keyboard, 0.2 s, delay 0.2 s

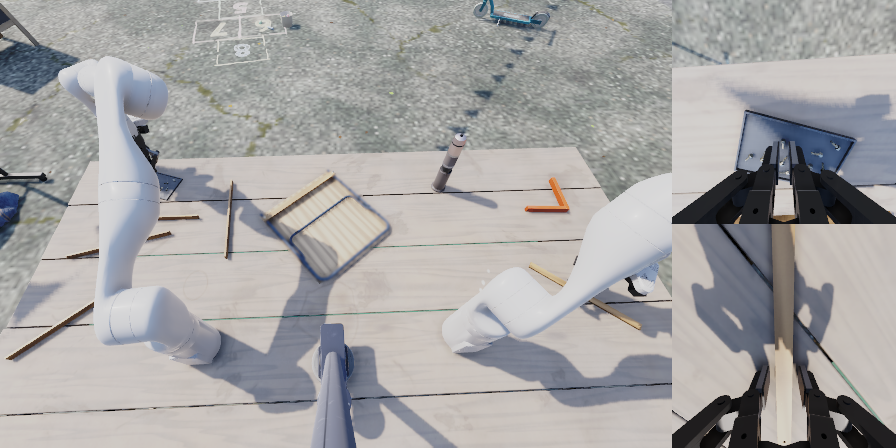R 653 786 290, 0 100 0, -62 0 -79, 32. L -628 761 684, 0 100 -7, 100 0 -2, 10. Camera 811, 0 85 52, 100 0 0

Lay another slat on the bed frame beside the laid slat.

R> x22
